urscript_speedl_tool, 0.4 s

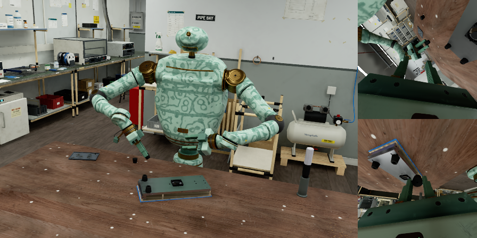R -127 621 1458, 59 79 -17, -2 23 97, 26. L 63 527 1387, -85 27 45, -18 66 -73, 44. Base. Camera 1515, 2 29 96, 100 -5 0

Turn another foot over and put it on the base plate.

speedl(in_tool([-0.116, -0.087, 0.010, 0.51, -0.93, -0.47]), a=5) # right
rq_move(209) # right
speedl(in_tool([-0.003, 0.051, 0.068, 0.09, -0.67, -0.13]), a=5) # left
rq_move(154) # left
set_base([0.000, 0.000, 0.000])
